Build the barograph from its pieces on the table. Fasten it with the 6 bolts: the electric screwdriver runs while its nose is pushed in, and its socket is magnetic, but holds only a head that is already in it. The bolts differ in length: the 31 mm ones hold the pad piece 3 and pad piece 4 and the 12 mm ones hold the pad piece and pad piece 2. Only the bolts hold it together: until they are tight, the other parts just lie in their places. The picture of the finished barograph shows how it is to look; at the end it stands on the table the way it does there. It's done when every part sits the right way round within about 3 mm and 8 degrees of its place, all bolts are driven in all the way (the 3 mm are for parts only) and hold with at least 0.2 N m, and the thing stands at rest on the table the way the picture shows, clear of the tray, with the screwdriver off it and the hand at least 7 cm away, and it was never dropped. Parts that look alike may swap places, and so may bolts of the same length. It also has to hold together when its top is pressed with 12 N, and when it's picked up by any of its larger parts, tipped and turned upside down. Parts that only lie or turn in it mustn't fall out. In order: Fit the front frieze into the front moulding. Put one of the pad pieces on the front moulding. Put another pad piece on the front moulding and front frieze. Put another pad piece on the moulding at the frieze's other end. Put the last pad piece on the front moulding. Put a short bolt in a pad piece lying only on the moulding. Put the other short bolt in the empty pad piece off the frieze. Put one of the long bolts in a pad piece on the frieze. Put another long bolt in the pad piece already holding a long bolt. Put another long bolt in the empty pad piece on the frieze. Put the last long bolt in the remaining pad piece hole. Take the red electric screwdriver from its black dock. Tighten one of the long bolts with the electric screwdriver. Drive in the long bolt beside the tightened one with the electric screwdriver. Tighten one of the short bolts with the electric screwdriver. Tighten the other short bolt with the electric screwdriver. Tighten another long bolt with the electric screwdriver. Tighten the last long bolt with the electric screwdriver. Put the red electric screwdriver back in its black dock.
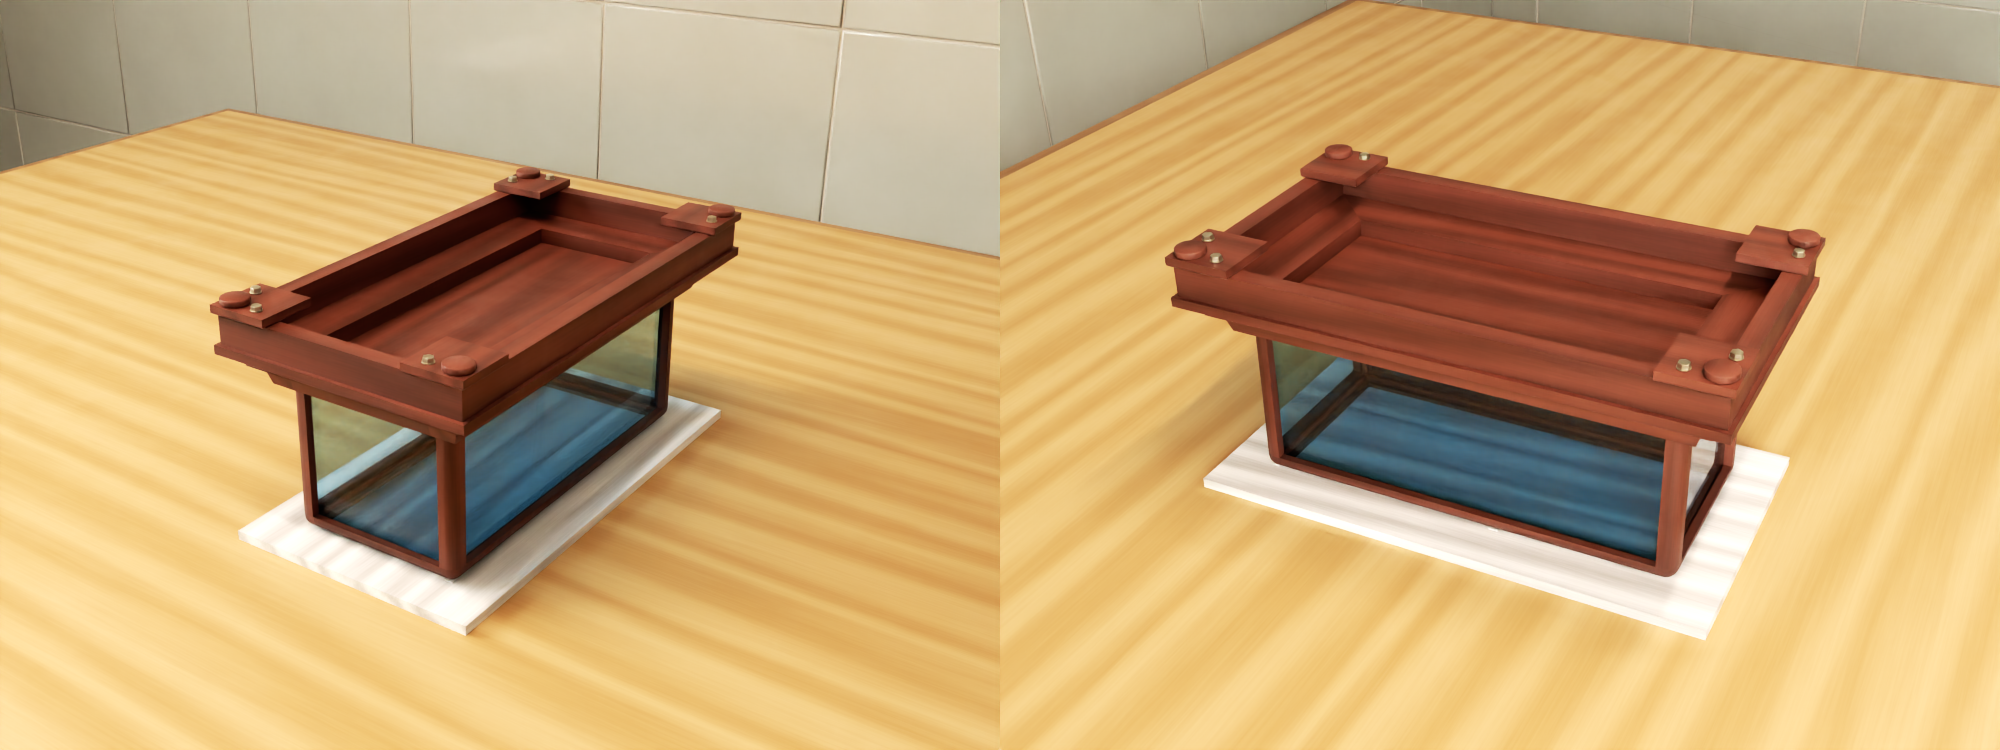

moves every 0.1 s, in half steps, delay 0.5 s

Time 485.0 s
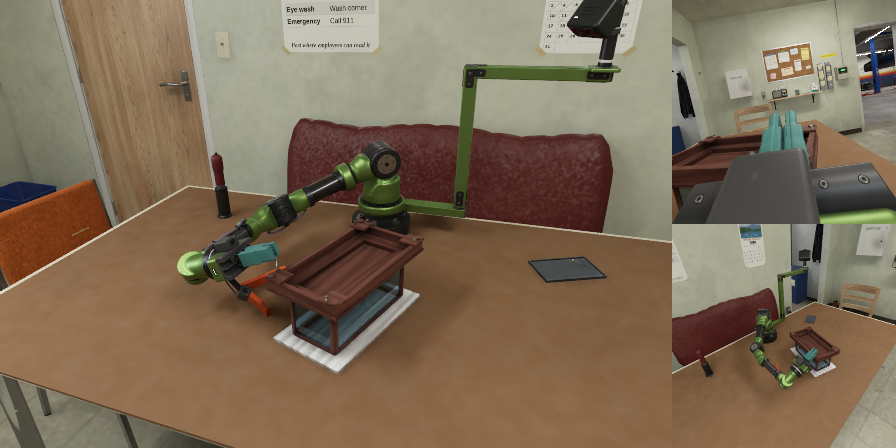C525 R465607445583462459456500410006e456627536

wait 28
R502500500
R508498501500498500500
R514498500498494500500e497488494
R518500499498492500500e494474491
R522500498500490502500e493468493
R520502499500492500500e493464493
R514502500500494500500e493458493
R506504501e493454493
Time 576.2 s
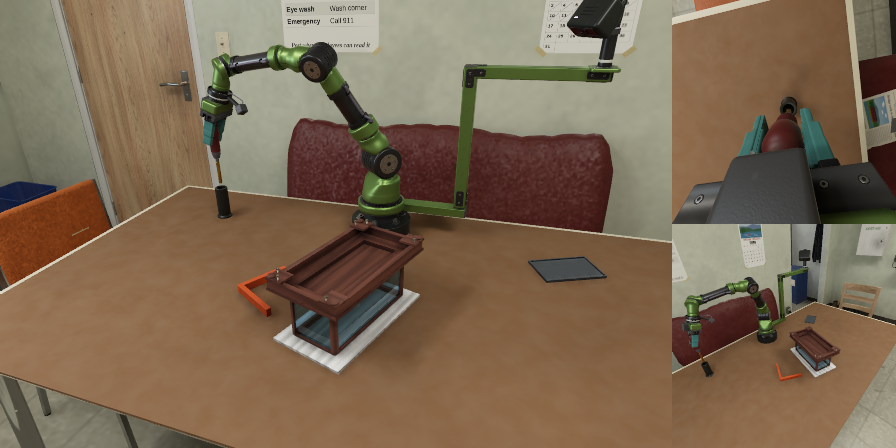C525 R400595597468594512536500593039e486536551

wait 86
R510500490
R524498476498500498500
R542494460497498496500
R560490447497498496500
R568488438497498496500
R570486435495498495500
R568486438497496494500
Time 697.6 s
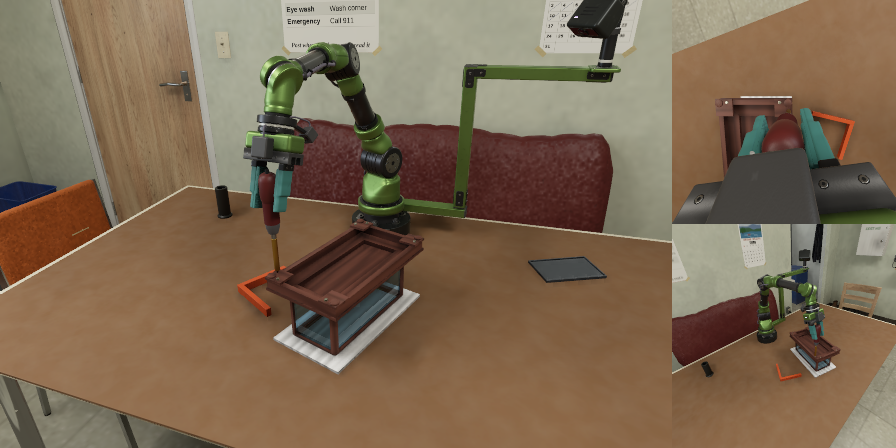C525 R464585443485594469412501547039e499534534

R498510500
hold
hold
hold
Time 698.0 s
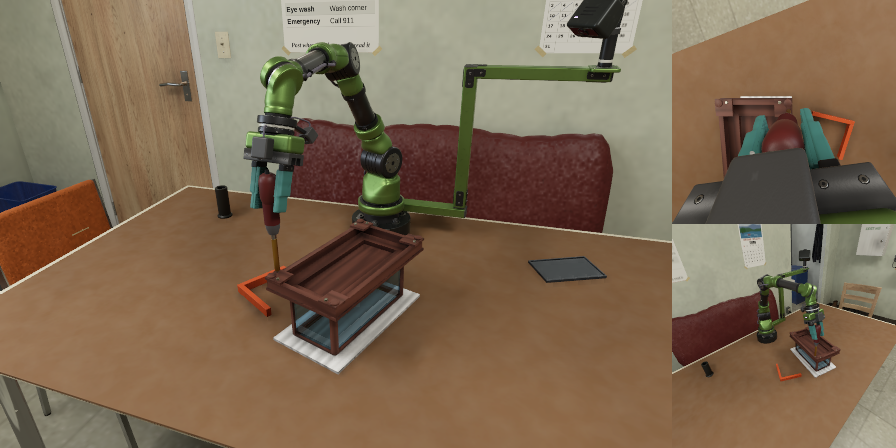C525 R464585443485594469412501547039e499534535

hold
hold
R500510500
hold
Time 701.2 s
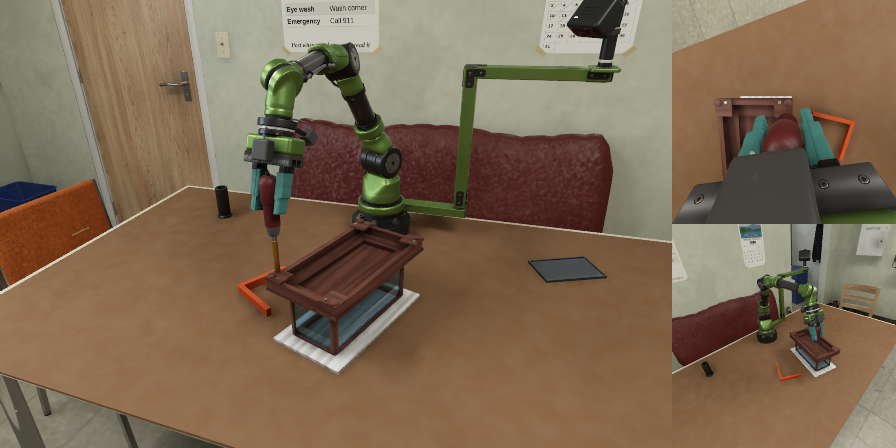C525 R464586443485594469412501547039e499534535

R500510498
hold
hold
R500510500
hold
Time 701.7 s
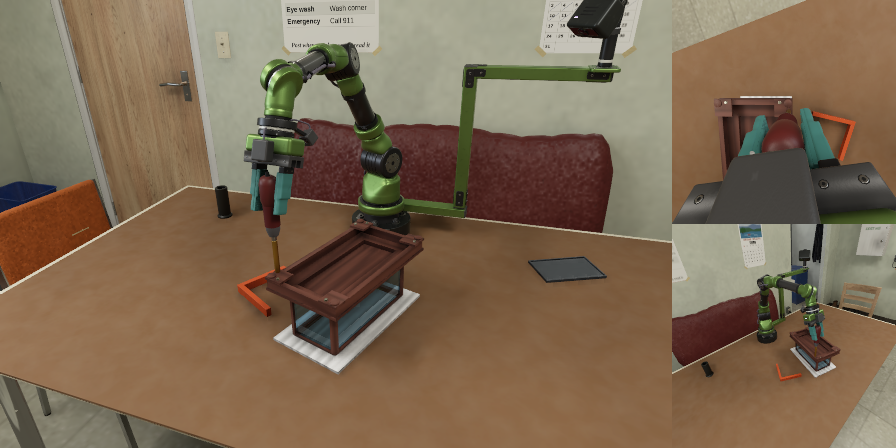C525 R464586443485594469412501547039e499534535

hold
hold
hold
hold
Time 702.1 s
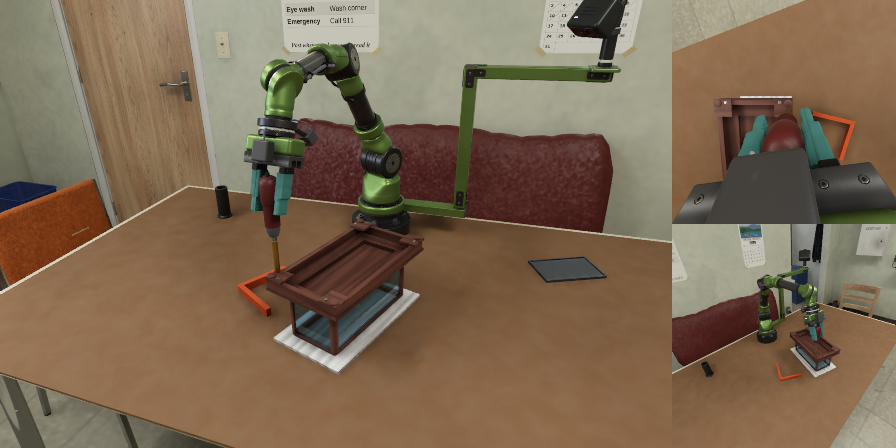C525 R464586443485594470412501547039e499534534

hold
hold
hold
hold
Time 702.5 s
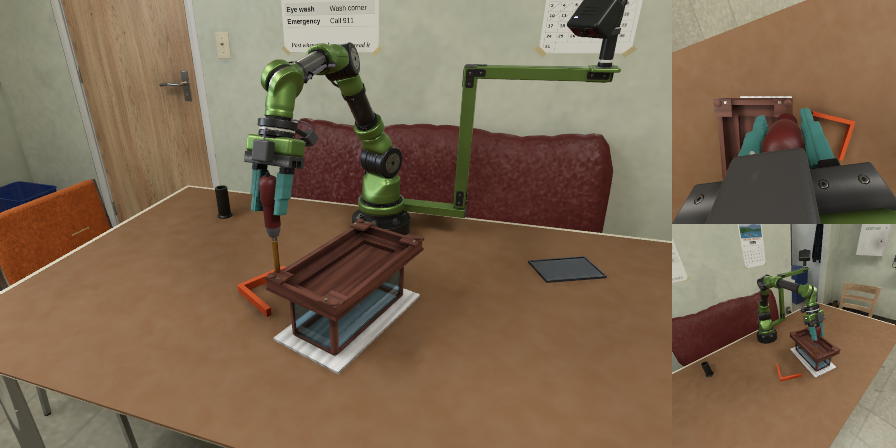C525 R464586443485594469412501547039e499534535

hold
hold
hold
hold
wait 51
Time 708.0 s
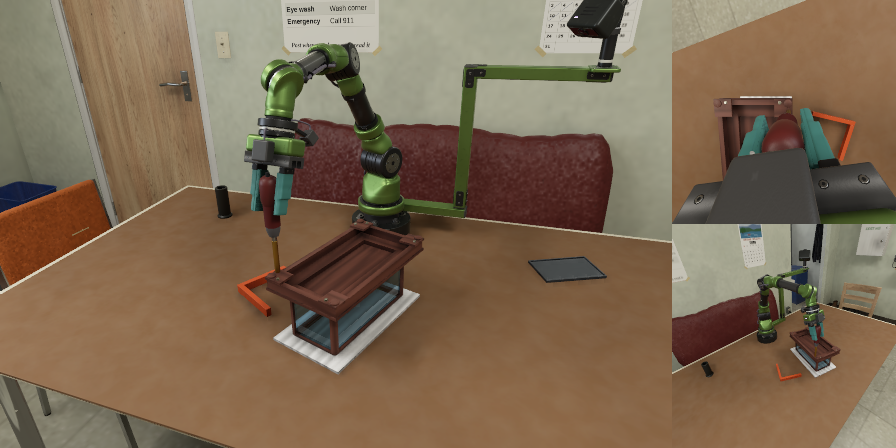C525 R464586443485594469412501547039e499534535

hold
hold
hold
hold
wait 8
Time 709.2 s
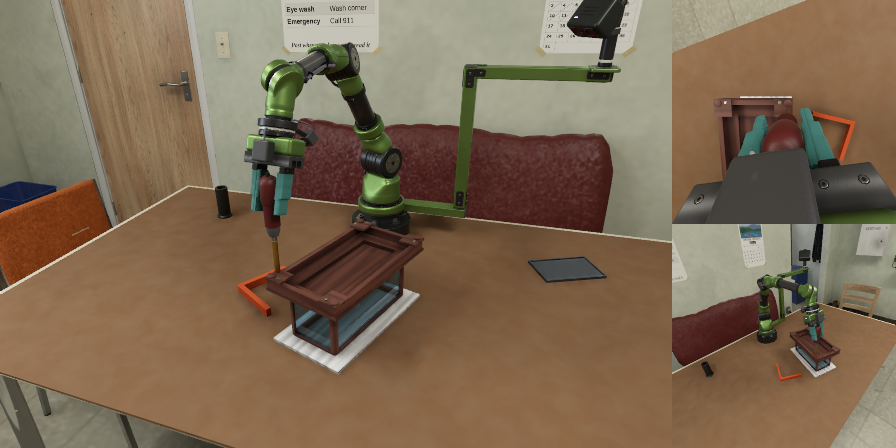C525 R464586443485594469412501547039e499534535

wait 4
R500506500
R500492500
R497482509500502500500
R489474528500508500500
R477468555502514500500
R468474576500520500500
R461482592500524500500
R460490598500524500500
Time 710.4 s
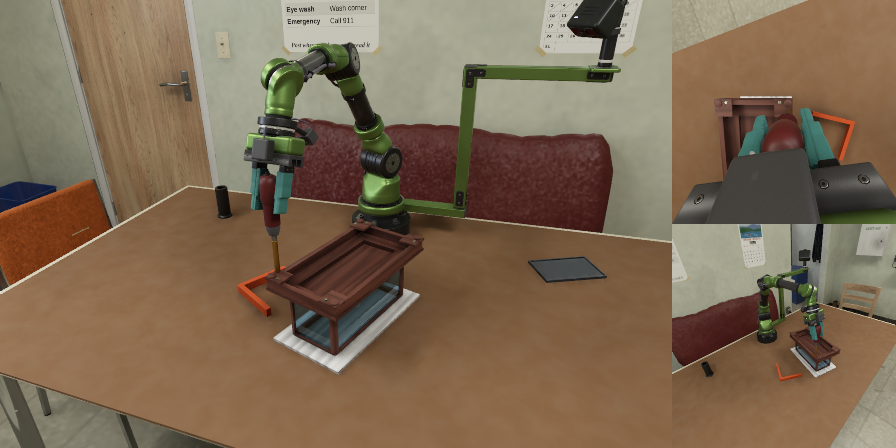C525 R464585444485594469412501547039e499534535

R462494598502524500500
R463496594502526500500
R459496594500526500500
R457496595500524500500
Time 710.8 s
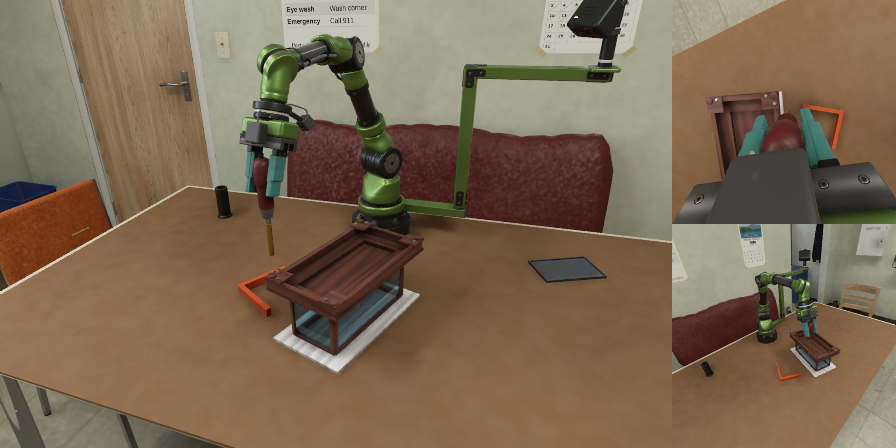C525 R457579459481594472419501559039e505529545

R458496597502524500500
R460496598502526500500
R460498598500526500500
R462500596500524500500
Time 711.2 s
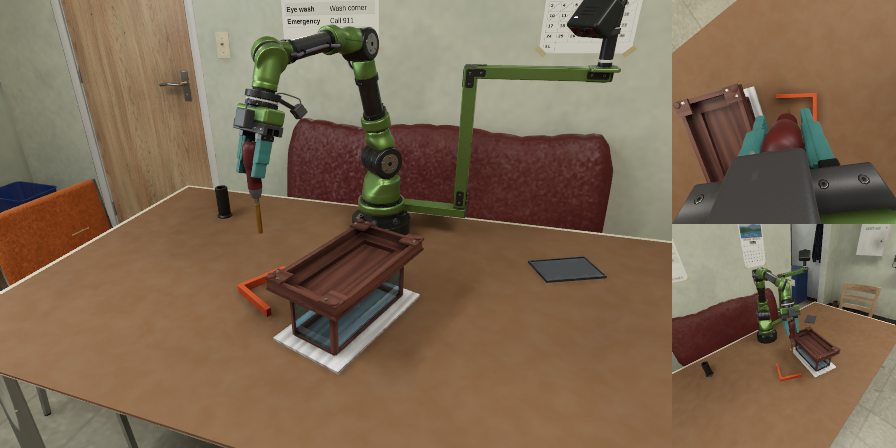C525 R450579478476594475431501572039e514526554

R461500594502524500500
R459498594502526500500
R460498596500526500500
R460504598500524500500
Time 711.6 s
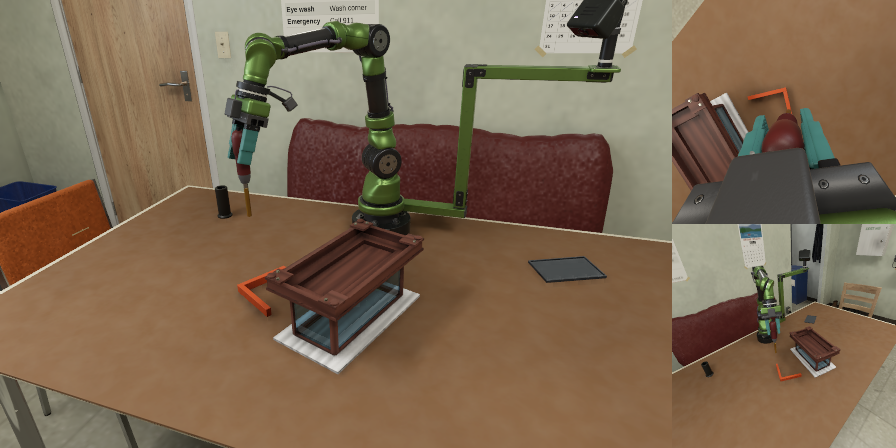C525 R440578499472594481446501584039e519525558

R460510598500524500500
R464516596500524500500
R466518595500524500500
R466516597502526500500
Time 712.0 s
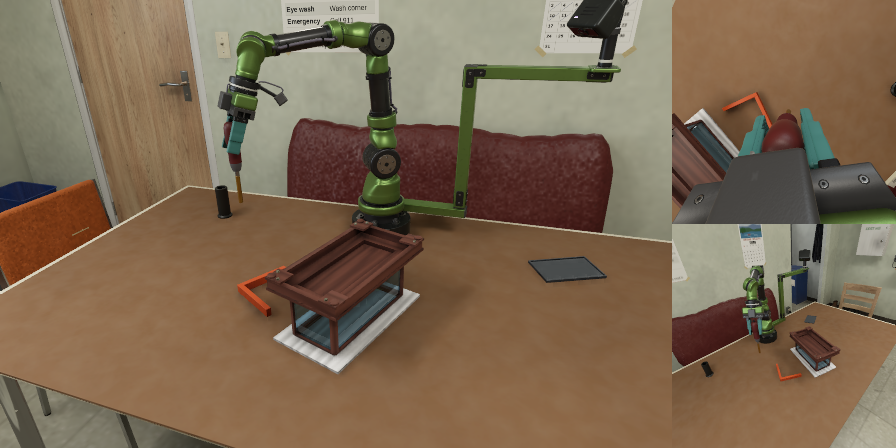C525 R430578523469594487465501594039e520524560

R464514599502526500500
R465514601500524500500e468504493
R464516599500524500500
R459520604500526502500
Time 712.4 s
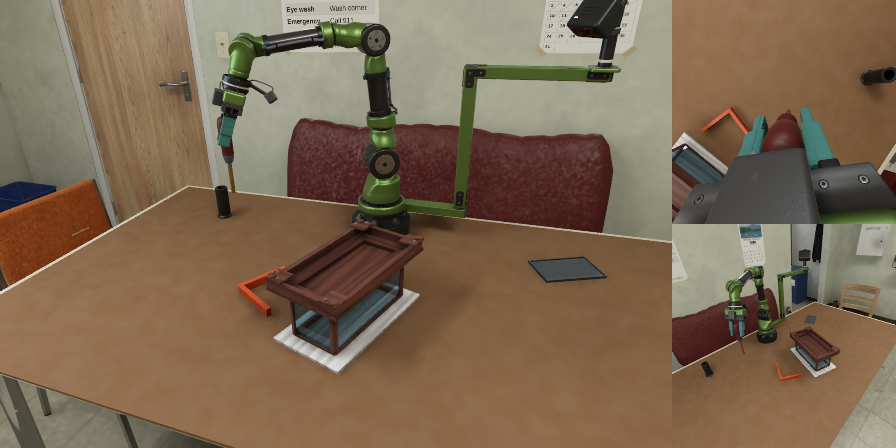C525 R421582544467594493483502598039e517525561

R461522602500526502500e446514491
R464522598502524500500
R465520589502522500500e435522487
R468518583500522500500
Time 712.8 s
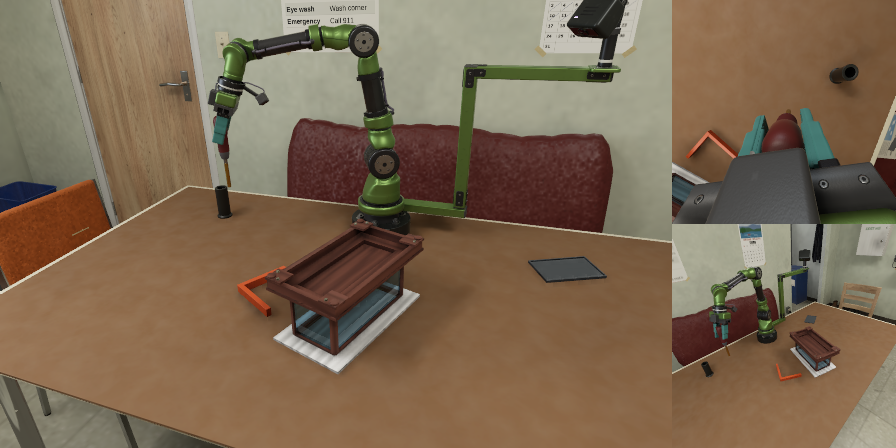C525 R413585565467594499501501600039e510526560

R474516561500516502500e448524493
R485522541500510502500
R491522518500506502500
R497512507
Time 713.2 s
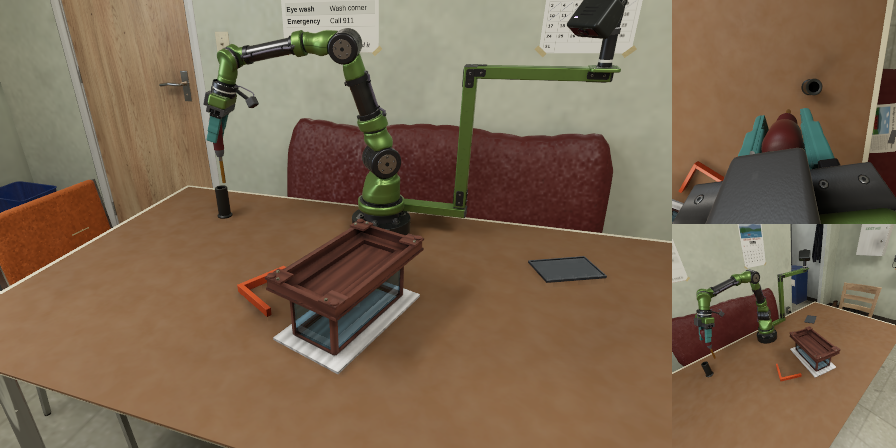C525 R405590587468594506520501598039e497530558

hold
hold
hold
hold
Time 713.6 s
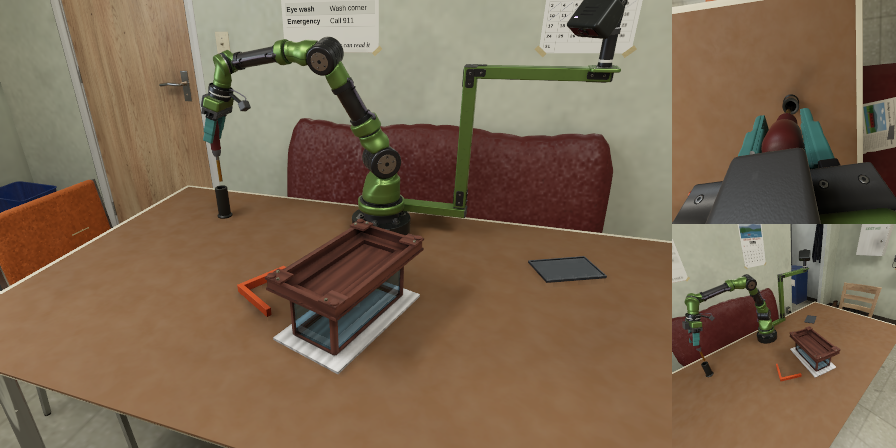C525 R400595597467594509528501596039e489533557

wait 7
R500504500
R500514502
R498524502
R498530502
R500534500
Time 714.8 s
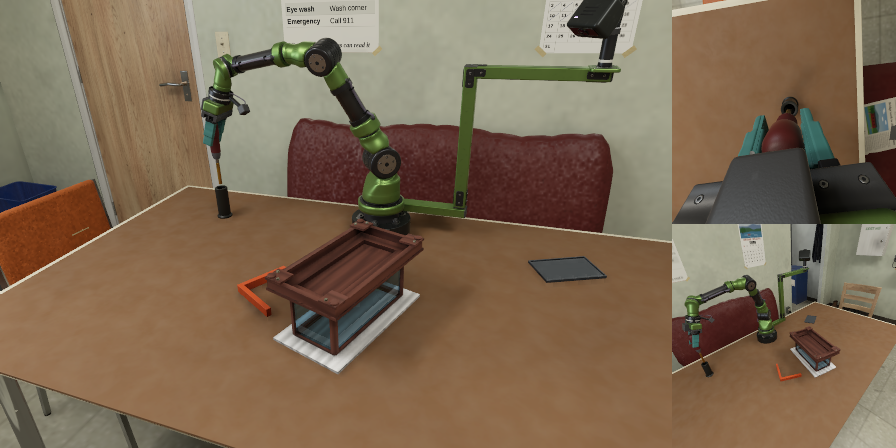C525 R400596597467594509529501596039e488533557

R500538500
R500544500e486510492
R498546502
R498546502e480514487
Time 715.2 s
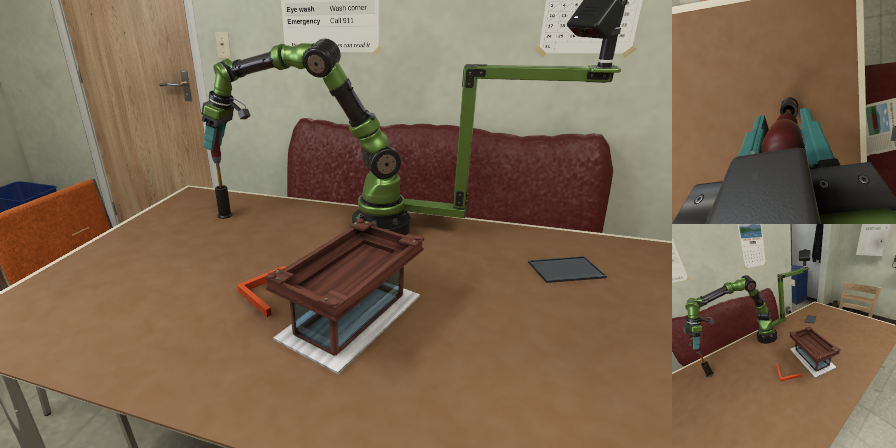C525 R400601597467594509529501596039e487534557

R500544500
R500540498
R502532500
R502522500
